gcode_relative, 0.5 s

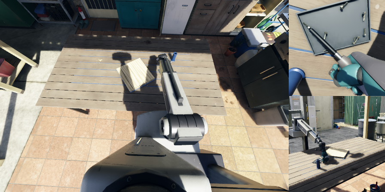R 781 -19 25, 85 -37 -37, -25 33 -91, 0, tips 35 65 102, 18 32 74, 5 29 74, -8 26 68, -19 27 69. Base. Camera 10 173 884, 36 1 -93, 3 -100 0

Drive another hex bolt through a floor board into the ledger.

G91 G1 X5.3 Y-12.1 Z1.1 A0.2 B0.2 C-4.7 S0.0
